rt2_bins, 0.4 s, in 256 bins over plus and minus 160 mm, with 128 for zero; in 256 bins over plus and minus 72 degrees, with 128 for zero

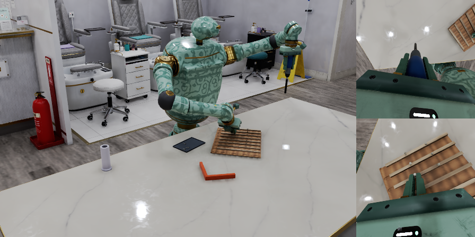R 439 -30 38, -26 61 -75, 91 41 2, 6. L 465 359 333, 0 0 -100, -33 -94 0, 34. Base. Camera 1646 -1312 816, -74 56 -38, 60 80 0

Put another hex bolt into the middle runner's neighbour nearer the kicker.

0 129 128 126 128 128 128 255 128 128 128 128 128 128 255 128 128 128
